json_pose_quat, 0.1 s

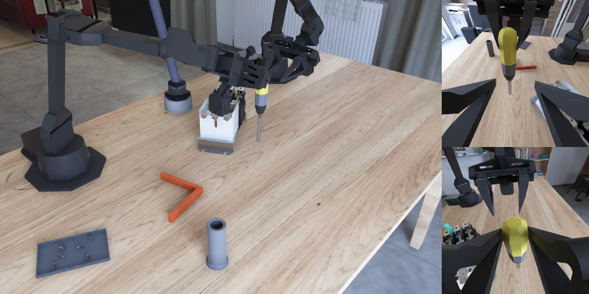R 439 -85 262, 2 87 -50, 100 -3 -2, 30. L 422 -5 242, 1 -87 -50, -100 -2 0, 53. Camera 1019 -832 664, -59 60 -54, 72 69 -1
{"right": {"position": [0.439, -0.085, 0.262], "rotation": [0.353, -0.624, -0.600, -0.354], "gripper": 0.030}, "left": {"position": [0.422, -0.005, 0.242], "rotation": [0.351, 0.618, -0.607, 0.356], "gripper": 0.053}}

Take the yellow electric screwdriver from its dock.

{"right": {"position": [0.423, -0.062, 0.256], "rotation": [0.357, -0.619, -0.606, -0.350], "gripper": 0.020}}
